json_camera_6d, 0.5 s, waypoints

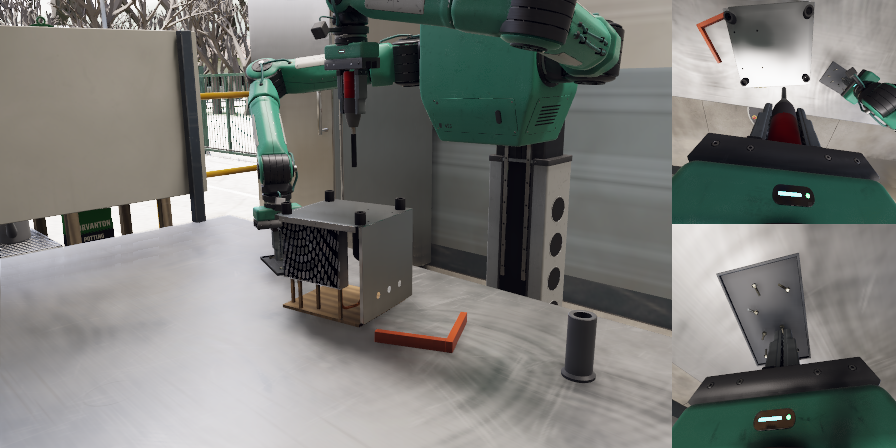R -136 75 1468, 3 97 24, -94 11 -34, 2. L 33 -229 1188, 3 97 24, -65 -16 74, 34. Camera 438, -3 -97 -24
{"right": {"position": [-0.136, 0.075, 1.468], "rotation": [0.353, 0.211, -0.912, -0.935, 0.109, -0.337], "gripper": 0.002}, "left": {"position": [0.033, -0.229, 1.188], "rotation": [-0.760, 0.178, -0.626, -0.650, -0.159, 0.744], "gripper": 0.034}}

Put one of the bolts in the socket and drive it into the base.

{"right": {"position": [-0.104, -0.002, 1.412], "rotation": [0.311, -0.316, -0.897, -0.921, 0.134, -0.366], "gripper": 0.000}, "left": {"position": [-0.010, -0.242, 1.237], "rotation": [-0.942, 0.102, -0.321, -0.336, -0.211, 0.918], "gripper": 0.024}}
